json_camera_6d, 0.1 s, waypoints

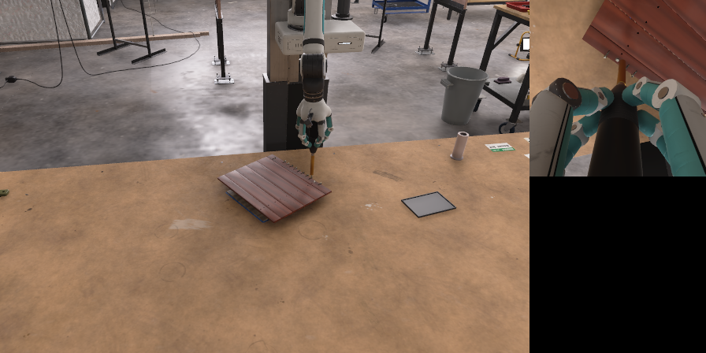R 159 -117 1350, 8 80 60, -36 -53 76, 27, tips 0 -20 146, 20 -7 147, 14 18 146, -12 18 146, -19 -6 146. Base. Camera 864, 0 -83 -56
{"arm": {"position": [0.159, -0.117, 1.350], "rotation": [-0.928, 0.278, -0.249, -0.365, -0.532, 0.764], "gripper": 0.027, "thumb": [0.000, -0.020, 0.146], "index": [0.020, -0.007, 0.147], "middle": [0.014, 0.018, 0.146], "ring": [-0.012, 0.018, 0.146], "little": [-0.019, -0.006, 0.146]}, "base": [0.000, 0.000, 0.000]}

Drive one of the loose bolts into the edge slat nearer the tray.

{"arm": {"position": [0.160, -0.110, 1.354], "rotation": [-0.930, 0.276, -0.242, -0.358, -0.531, 0.768], "gripper": 0.013, "thumb": [-0.001, 0.004, 0.131], "index": [-0.012, 0.009, 0.122], "middle": [-0.004, -0.013, 0.122], "ring": [0.009, -0.007, 0.123], "little": [0.010, 0.003, 0.124]}, "base": [0.000, 0.001, 0.000]}
